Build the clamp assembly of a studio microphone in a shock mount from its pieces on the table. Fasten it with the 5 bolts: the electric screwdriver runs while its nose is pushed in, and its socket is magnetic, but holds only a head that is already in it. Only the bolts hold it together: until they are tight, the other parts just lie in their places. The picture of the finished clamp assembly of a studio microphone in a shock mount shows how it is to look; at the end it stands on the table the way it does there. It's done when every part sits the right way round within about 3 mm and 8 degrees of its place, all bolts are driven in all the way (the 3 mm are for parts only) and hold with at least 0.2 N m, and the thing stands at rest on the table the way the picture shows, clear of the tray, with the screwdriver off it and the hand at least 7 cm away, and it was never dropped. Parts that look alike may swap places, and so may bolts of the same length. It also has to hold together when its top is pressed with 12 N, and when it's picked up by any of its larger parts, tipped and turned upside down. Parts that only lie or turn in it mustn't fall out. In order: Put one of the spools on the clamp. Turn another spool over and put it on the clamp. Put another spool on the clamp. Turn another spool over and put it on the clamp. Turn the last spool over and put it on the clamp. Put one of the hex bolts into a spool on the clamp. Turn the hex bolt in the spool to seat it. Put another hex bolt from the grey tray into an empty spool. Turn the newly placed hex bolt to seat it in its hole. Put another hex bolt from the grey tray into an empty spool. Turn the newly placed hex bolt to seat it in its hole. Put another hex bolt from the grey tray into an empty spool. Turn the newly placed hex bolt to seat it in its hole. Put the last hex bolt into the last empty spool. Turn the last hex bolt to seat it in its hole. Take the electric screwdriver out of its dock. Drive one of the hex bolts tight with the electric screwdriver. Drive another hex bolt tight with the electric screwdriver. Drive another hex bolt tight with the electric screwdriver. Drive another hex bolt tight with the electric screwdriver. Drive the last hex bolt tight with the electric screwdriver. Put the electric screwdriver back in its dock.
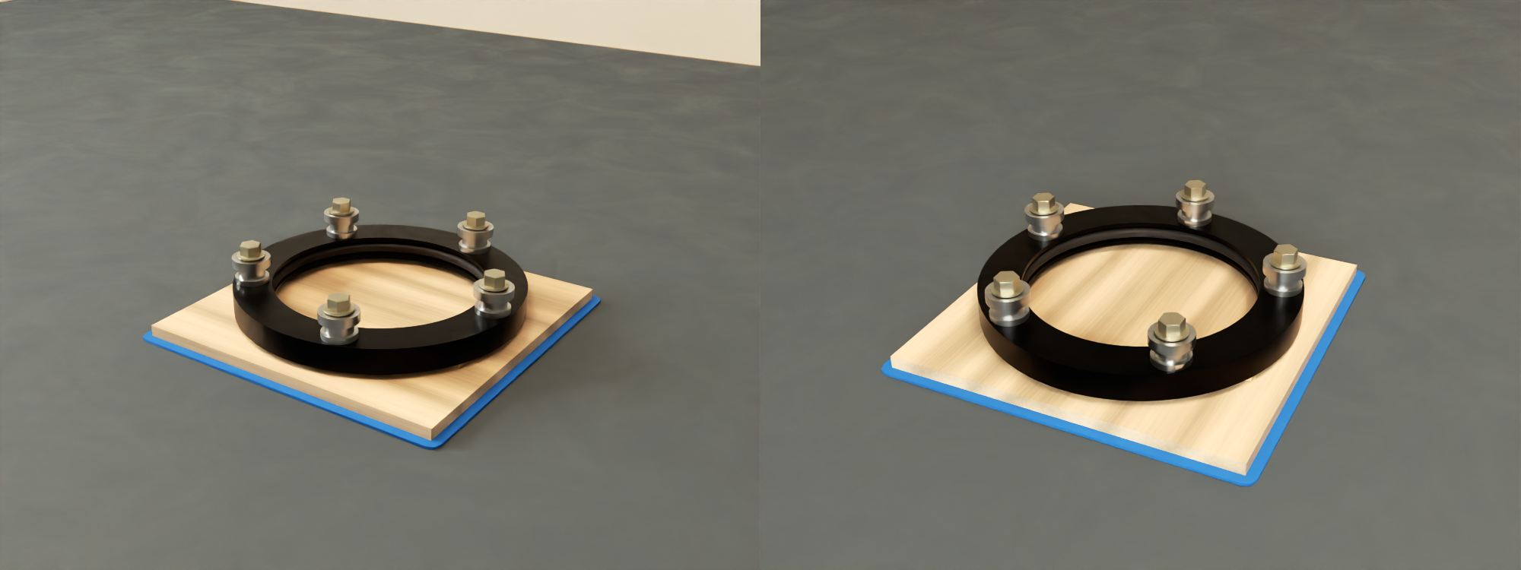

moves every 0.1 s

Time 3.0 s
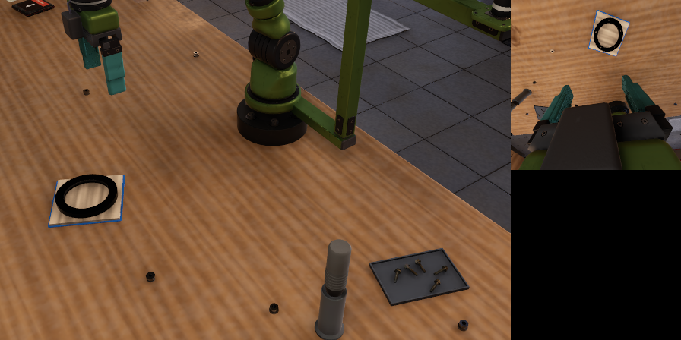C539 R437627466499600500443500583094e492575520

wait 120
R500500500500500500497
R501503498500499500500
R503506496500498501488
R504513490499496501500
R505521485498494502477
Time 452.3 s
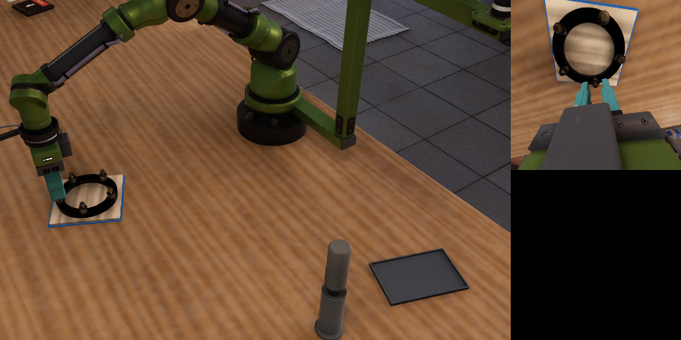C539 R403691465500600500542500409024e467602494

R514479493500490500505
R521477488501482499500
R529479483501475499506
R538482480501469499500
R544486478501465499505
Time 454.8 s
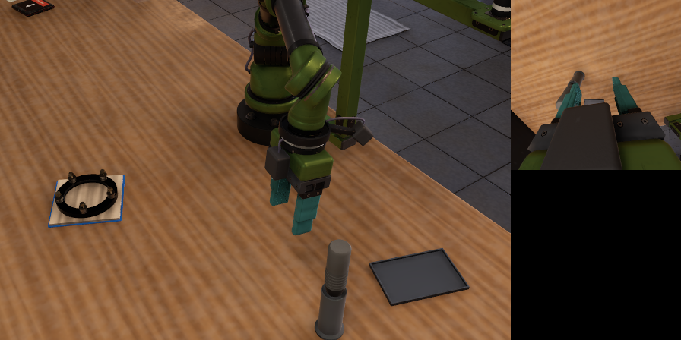C539 R516652406491599494451501587060e509590486

R541491478499465501500
R538493480499468501500e512520482
R531497484499474500500
R521501488499482500497
R512503493500490500500e503510492
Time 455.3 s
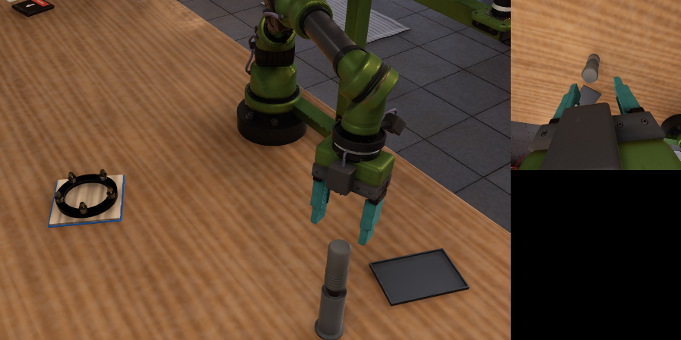C539 R532650397493599489416500555065e515599478

R505504496500496500500
R501502498500499500507
hold
R500500500
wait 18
R500501500
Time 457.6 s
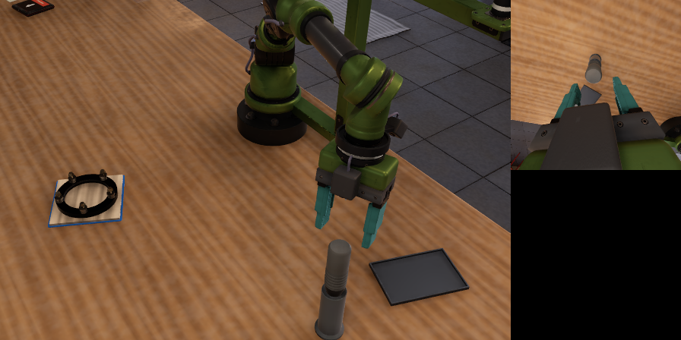C539 R533651396493599489415500553062e515601476

R499504499500500499500
R499508497501500499496
R498516494503500498500
R497524493504500497491
R497530493505500497500
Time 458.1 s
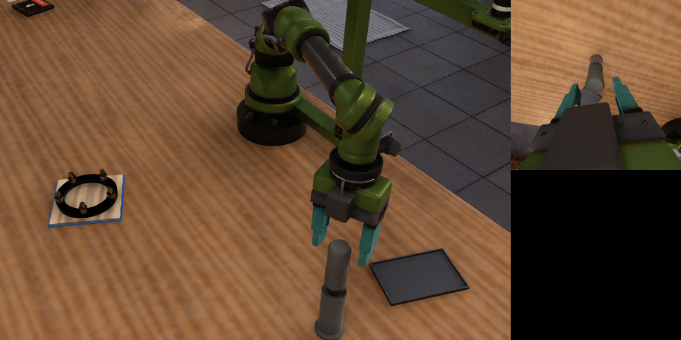C539 R532659394497600494415501553060e515606473

R497531493505500497488
R498529495504500498500
R498524497502500499500
R499516499
R500509501
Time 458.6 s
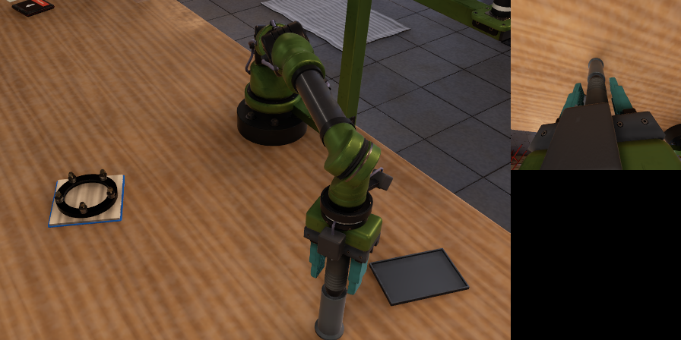C539 R531671392500600499415500553050e514615468

hold
hold
hold
R500500500500500500460
R500500500500500500460
R500500500500500500460
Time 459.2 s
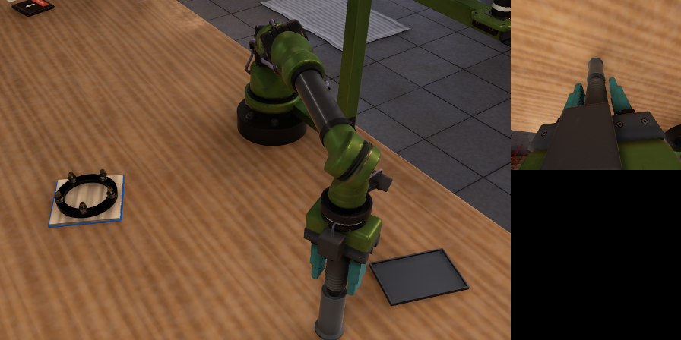C539 R531672392500600499415500553048e514614468

R500500500500500500460
R500500500500500499466
hold
R500500500500500500500
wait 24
R500497500
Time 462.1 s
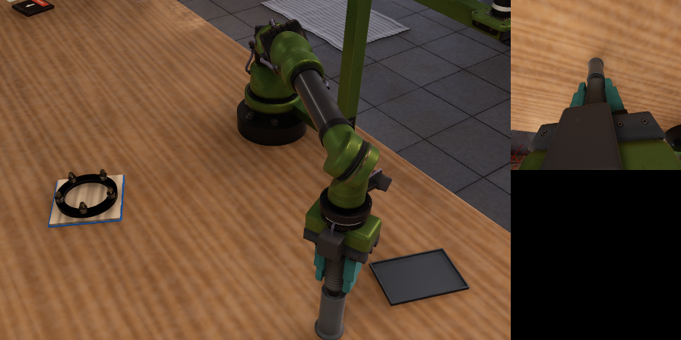C539 R531672392500600499415500553034e514614468

R501492500
R501482500499500501500
R501472501498500501500
R502465503496500502500
R504463505495500503500
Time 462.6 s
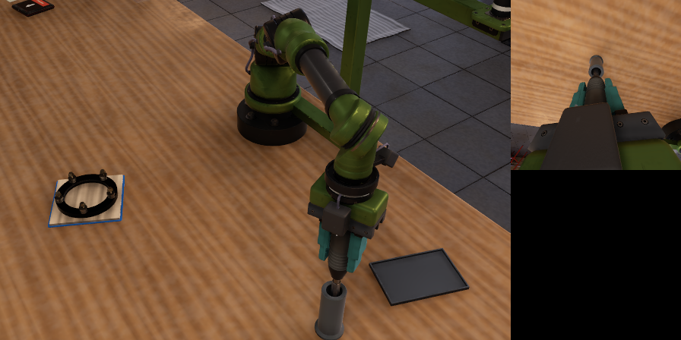C539 R532659393498600495415501553034e515610471

R505464507495500504500
R503467508496500503500e499481513
R498475508497501502500
R491482509499503501500
R481489514500506500500e483481515
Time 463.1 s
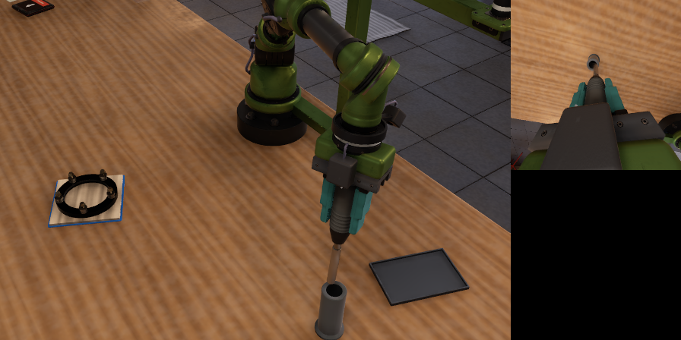C539 R532646397493599489416500554034e515600477

R471494520500509499500
R463497526501512499500
R457497530502514499500
R454497531502515499500
R453496531501515499500
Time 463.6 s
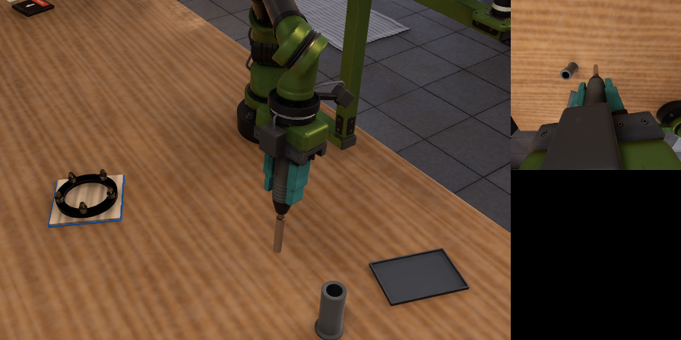C539 R509645413493599493433501574034e502587492

R454497530501515499500
R454499528502515499500
R454500530502515499500
R454500532501515499500
R455499533501515499500
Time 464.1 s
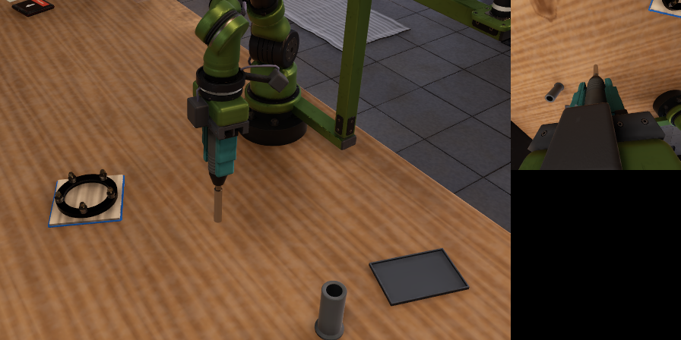C539 R484644429494600496456501590034e496579506

R456499532501515499500
R455500532501515499500
R453500532501515499500
R453499531501515499500
R455499531500514499500
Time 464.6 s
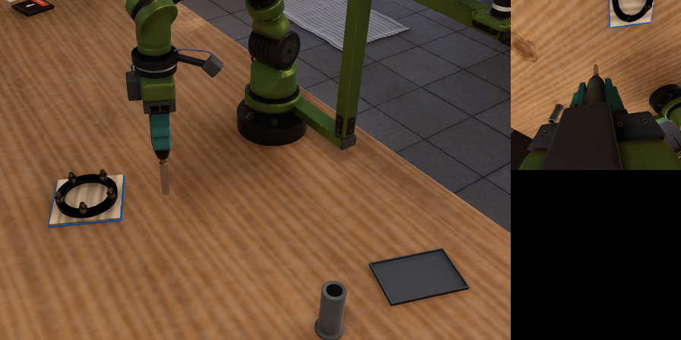C539 R459645446496600499482501598034e494576516

R457497531500514499500
R458496530500515499500
R458498530501515498500
R457502530501514498500
R461503527500512499500
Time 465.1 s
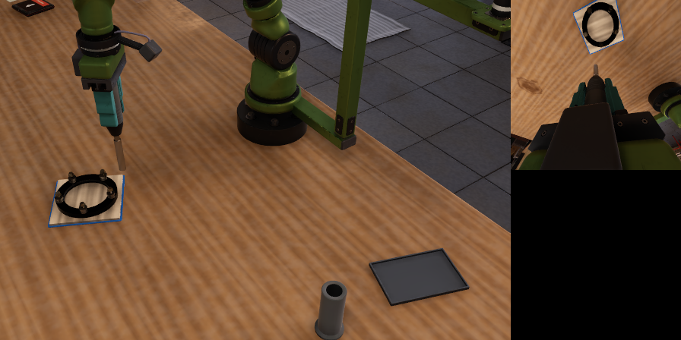C539 R436645462499600500509500600034e489576519

R467504523500510500500
R477504515500507500500
R487504509500504500500
R495502504500502500500
hold
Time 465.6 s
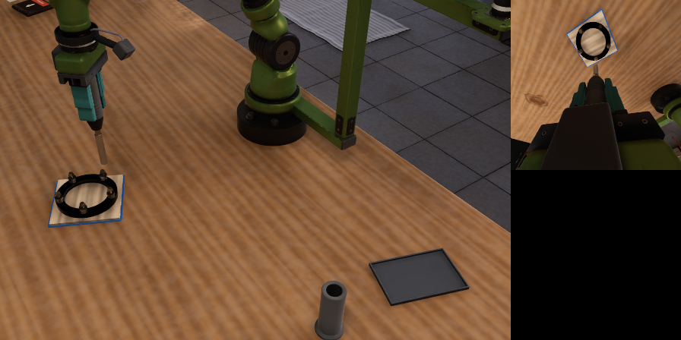C539 R428647468499600500518500598034e485577520

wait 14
R500500500
R500503500
R500507501
R500514501
R500520500
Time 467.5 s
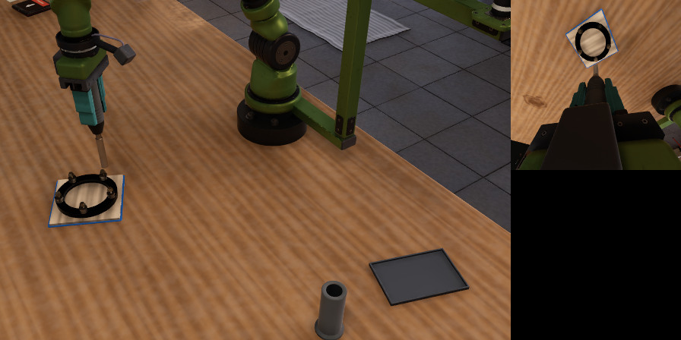C539 R428650468499600500518500598034e484577520

R500523500
R500523500
R500519500
R500512500
R500506500
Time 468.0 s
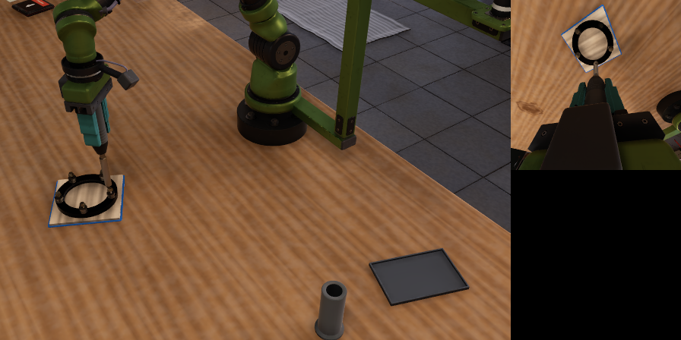C539 R428661468499600500518500598034e482579518

R500504500
hold
hold
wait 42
R500500500
R500501501
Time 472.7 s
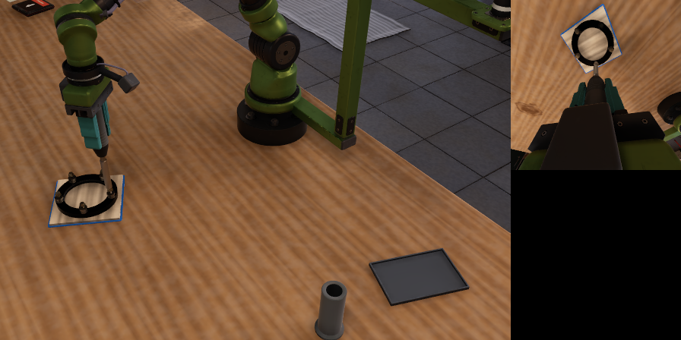C539 R428662468499600500518500598034e482579518

R500503501
R500503501
R500503501
R500503501
R500504501
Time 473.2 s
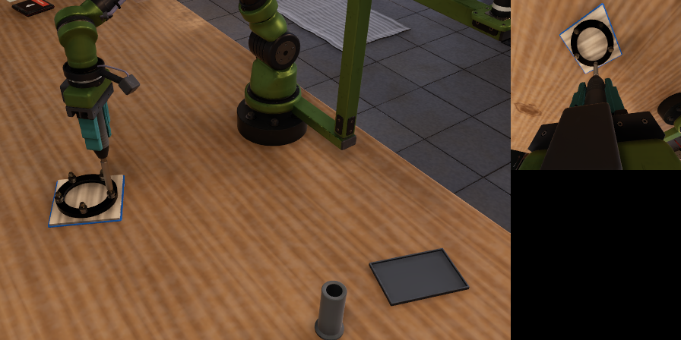C539 R428663469500600500518501598034e482579518

R500504501
R500504501
hold
R500504500
hold
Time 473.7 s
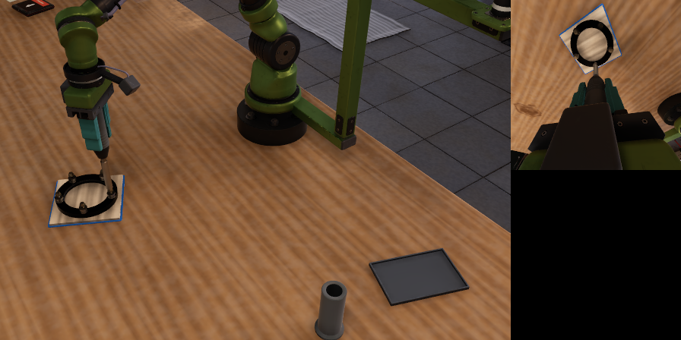C539 R428664469499600500518500598034e482579518

hold
R501504501
R502505499
R500505500
R500505502
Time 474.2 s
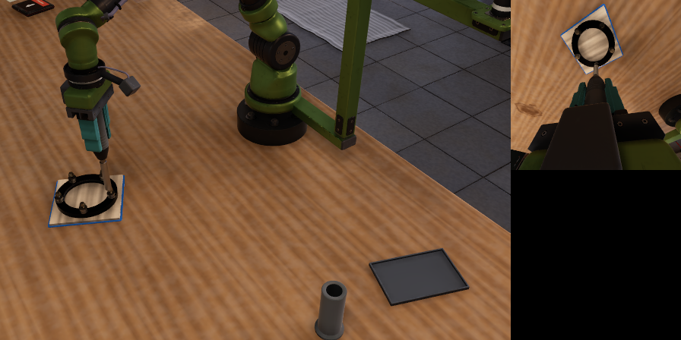C539 R427664469498600499518501598034e482579518

hold
hold
R500505499
hold
R500504501
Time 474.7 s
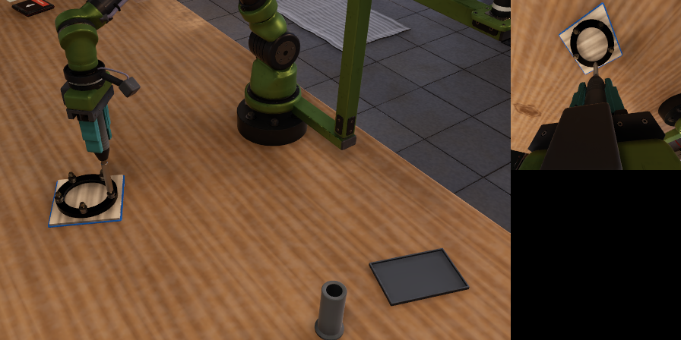C539 R428665469500600499518501598034e481579518

hold
R500504501
hold
R499504501
hold
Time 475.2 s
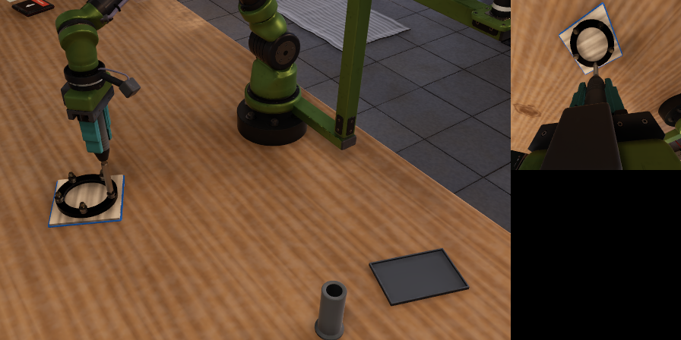C539 R428665469500600499518501598034e481579518

hold
R500504501
hold
hold
R500504501
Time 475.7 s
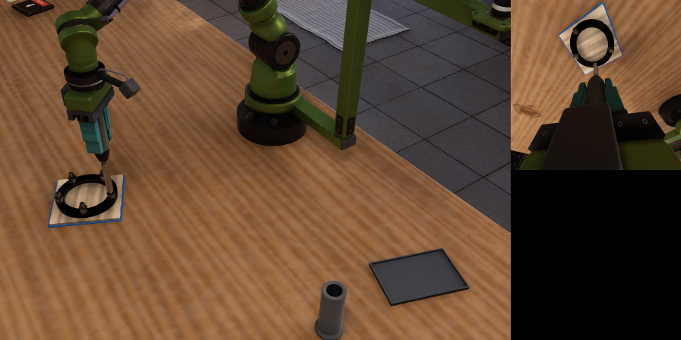C539 R428665469500600499518501598034e481579518

hold
hold
R500504501
hold
R500504501
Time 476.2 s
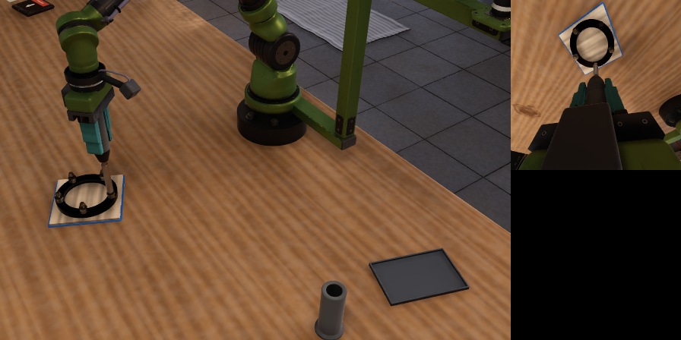C539 R428666469500600499518501598034e481579518

hold
R500504501
R499504501
hold
hold
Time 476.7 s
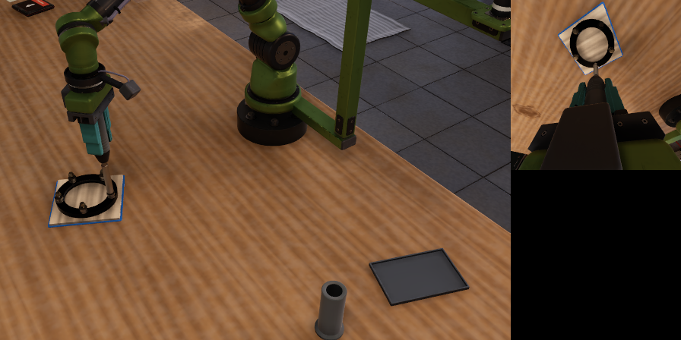C539 R428666469500600499518501598034e481579518

R500504501
hold
R500504501
R499504501
R499505501
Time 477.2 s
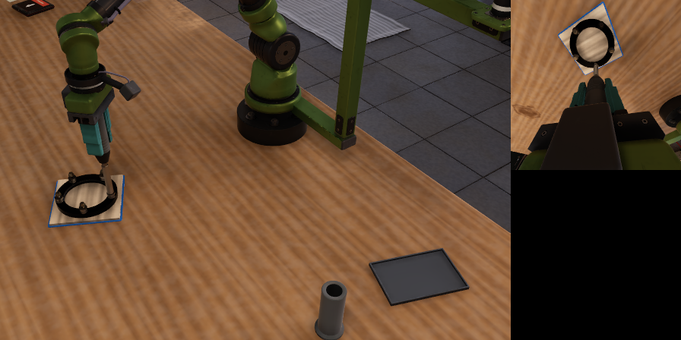C539 R428666469499600500518501598034e481580517

hold
hold
R500504502
hold
R500505501
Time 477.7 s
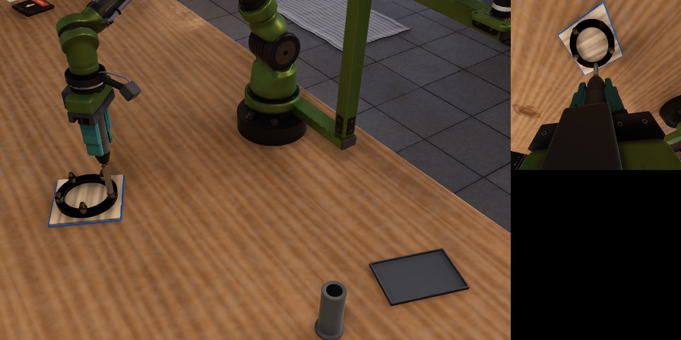C539 R428667469500600499518501598034e481579518

R500505501
hold
R500506502
R500506501
hold
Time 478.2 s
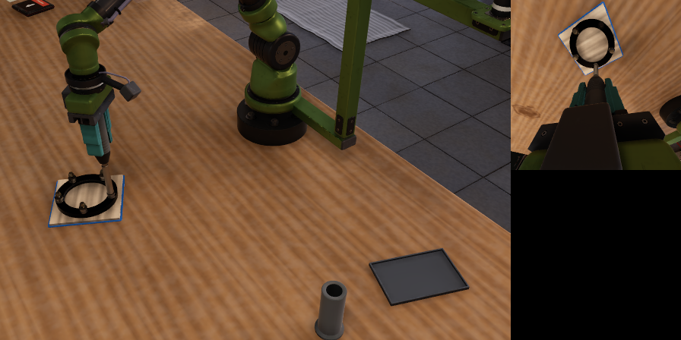C539 R428667469500600499518501598034e481579517

hold
R501507501
hold
hold
hold
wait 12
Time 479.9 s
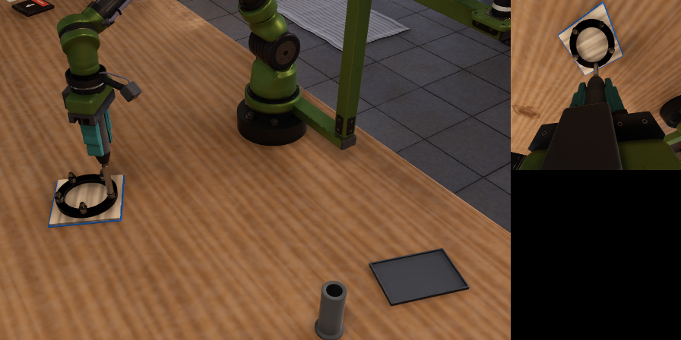C539 R428667469499600499518501598034e481579517

hold
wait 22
R500503501
R501490501
R500480503
R499482506
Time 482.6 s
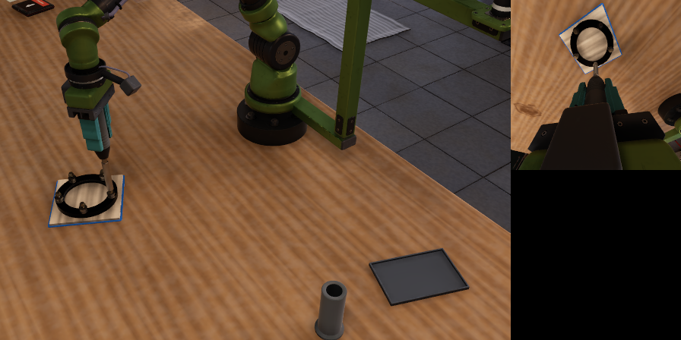C539 R428663469499600499518501598034e482579518

R495488510
R491492518
R488494524
R488499525
R489503522
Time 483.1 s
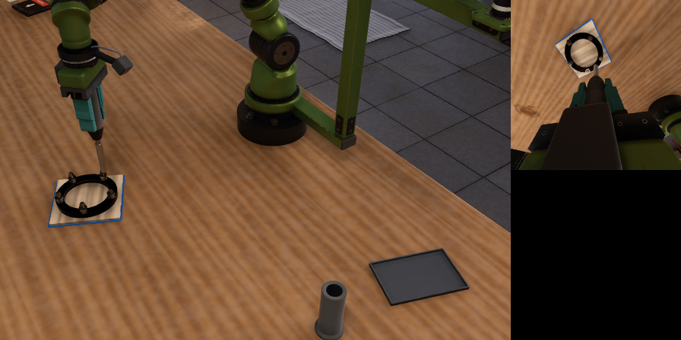C539 R423659479499600500518501598034e483577522

R493506515
R497506507
R500504502
hold
hold
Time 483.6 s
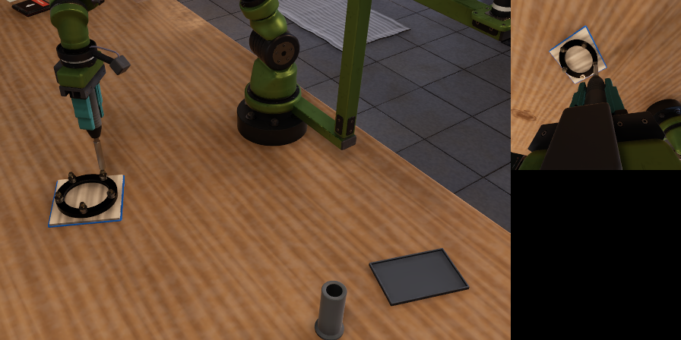C539 R421662483499600500518500598034e482577523

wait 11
R500500500
R499502499
R499503499
R500502500
R501502500
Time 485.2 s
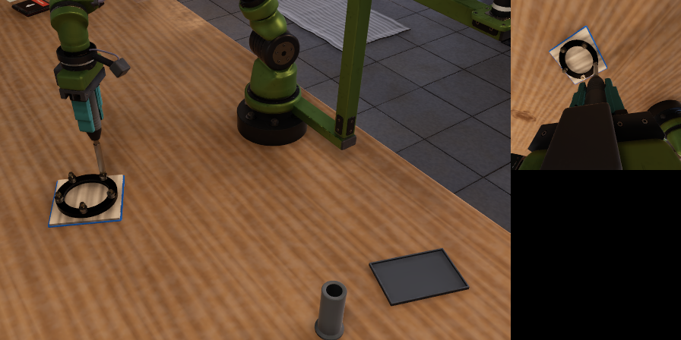C539 R421663483499600500518500598034e482578523

R500502500
R500503500
R500504500
R500505500
R500505501
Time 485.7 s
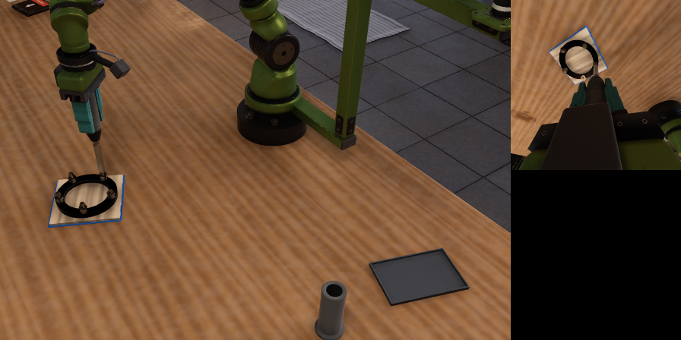C539 R421664483499600500518500598034e482578523

hold
hold
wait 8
R501503500
R500504500
R500505500
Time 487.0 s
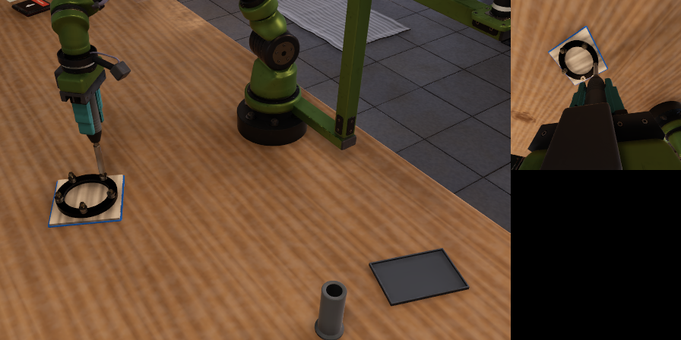C539 R421665483499600500518500598034e482578523

R500505500
hold
hold
hold
R500504500
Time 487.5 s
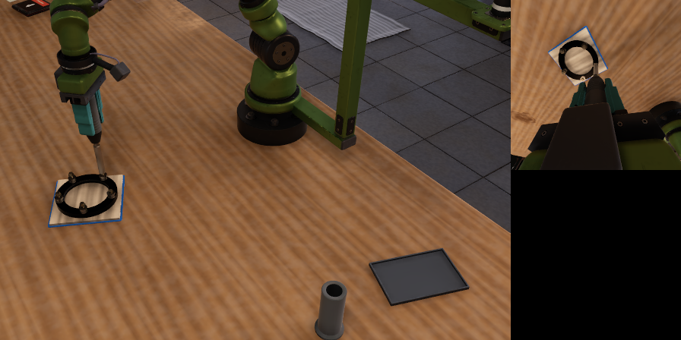C539 R421665483499600500518500598034e481578522

hold
hold
R500504500
hold
R500504500
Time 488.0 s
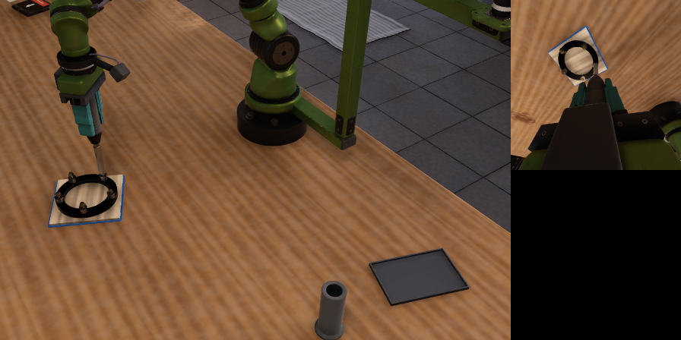C539 R421665483499600500518500598034e481578522

hold
hold
hold
hold
R500504500
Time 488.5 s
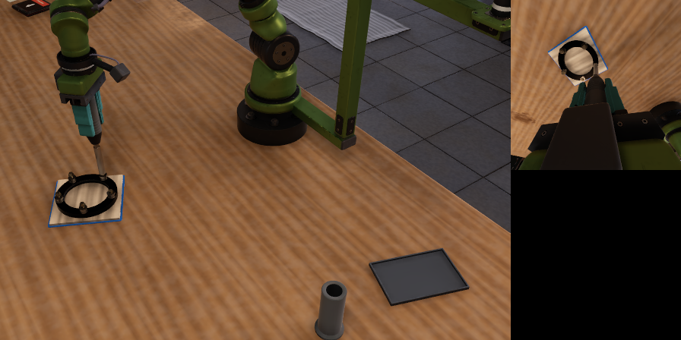C539 R421665483499600500518500598034e481578522

hold
R500504500
hold
R500504500
R500505500
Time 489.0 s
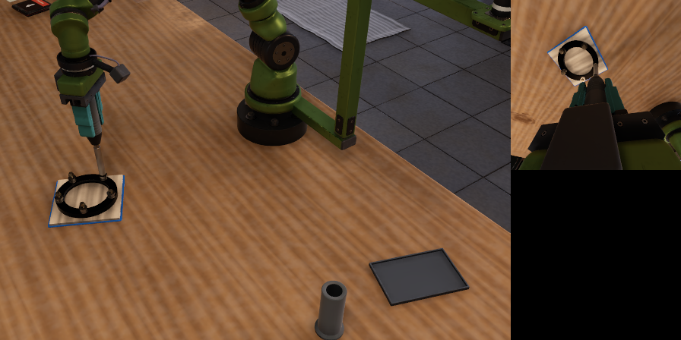C539 R421666483499600500518500598034e481578522

R500505500
hold
R500504501
hold
hold
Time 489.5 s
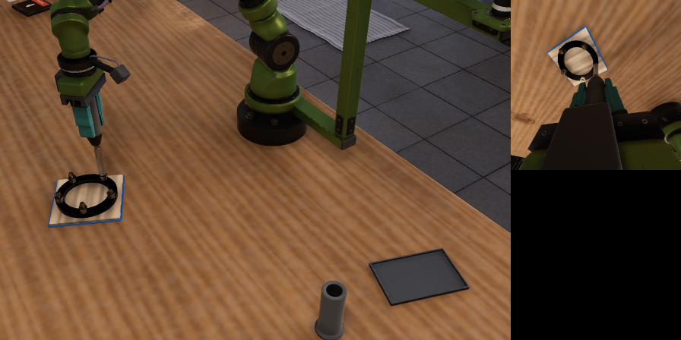C539 R421666483499600500518500598034e481578522

R500504500
R500505500
hold
hold
hold
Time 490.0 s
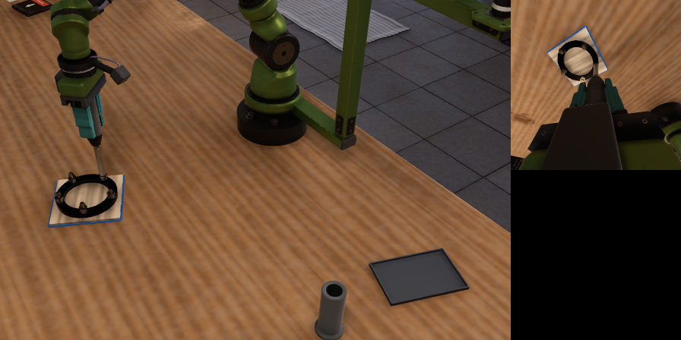C539 R421667483499600500518500598034e481578522

hold
hold
R500505501
hold
hold
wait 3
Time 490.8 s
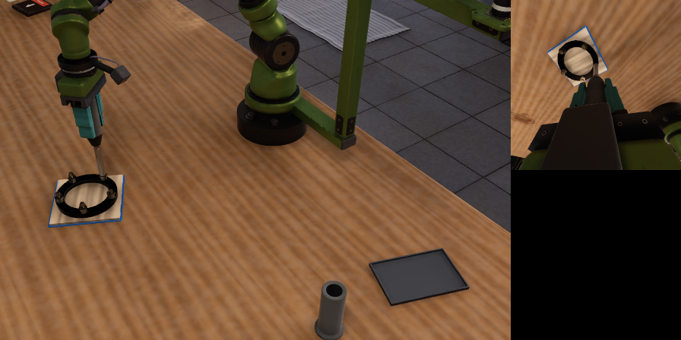C539 R421667483499600500518500598034e481578522

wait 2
R500504500
R500495501
R499483501
R497481501
R492485499
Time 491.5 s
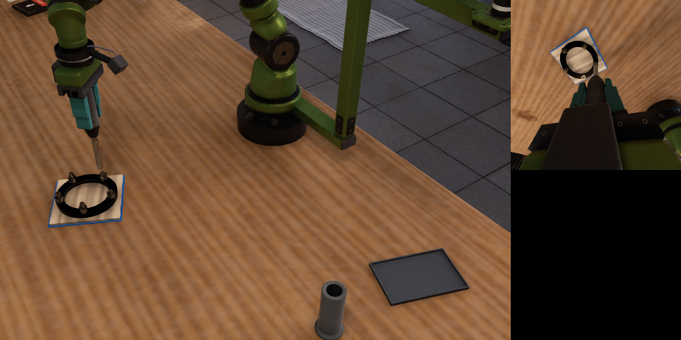C539 R420661483499600500518500598034e482578523

R483491498
R473492497
R470496496
R472502495
R480506497
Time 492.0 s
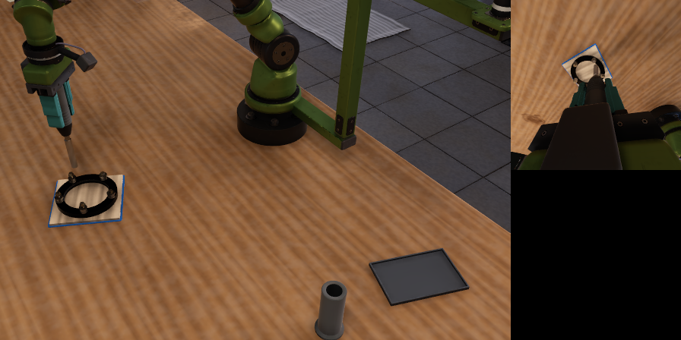C539 R408659481500600500518500598034e473583519

R490506499
R496505499
R499503499
R500501500
hold
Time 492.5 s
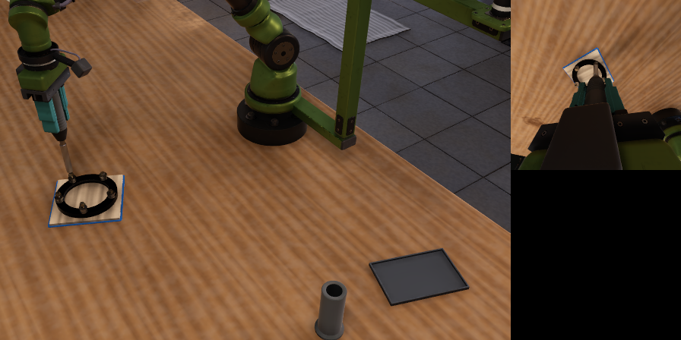C539 R405662481499600500518500598034e470585518

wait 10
R500500500
R500502500
R500503500
R501503500
R501502500
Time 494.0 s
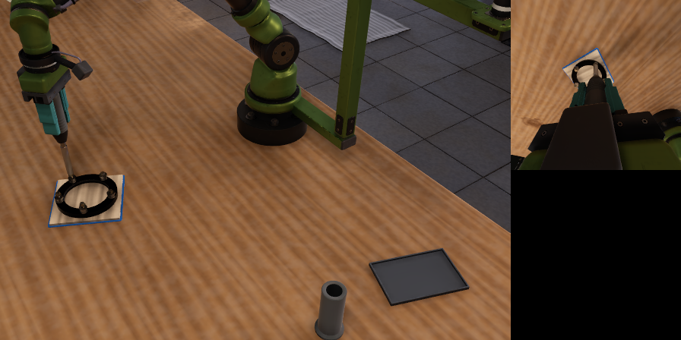C539 R405663481499600500518500598034e470585518

R501502500
R501503499
hold
R501503499
R500503500
R500504500
hold
